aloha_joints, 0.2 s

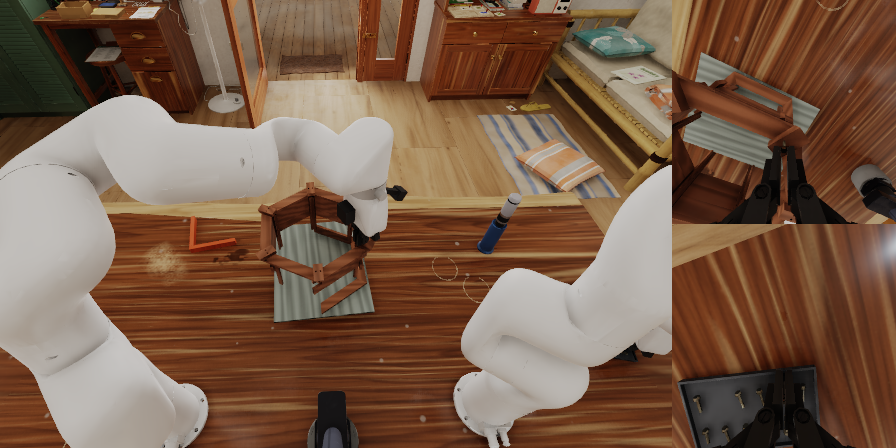R joints -33 9 -38 151 -7 13 45, 171 -713 32, -7 -18 -98, -95 32 1, 2. L joints 45 8 8 108 -1 63 -6, 370 -77 219, 0 0 -100, -87 -50 0, 6. Camera -83 -3 804, 64 -2 -77, -4 -100 0
[0.794, 0.148, 0.134, 1.890, -0.022, 1.104, -0.110, 0.07, -0.576, 0.159, -0.667, 2.632, -0.117, 0.234, 0.781, 0.02]

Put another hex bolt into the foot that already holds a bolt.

[0.793, 0.149, 0.133, 1.900, -0.023, 1.093, -0.111, 0.00, -0.530, 0.052, -0.719, 2.612, -0.213, 0.376, 0.828, 0.00]
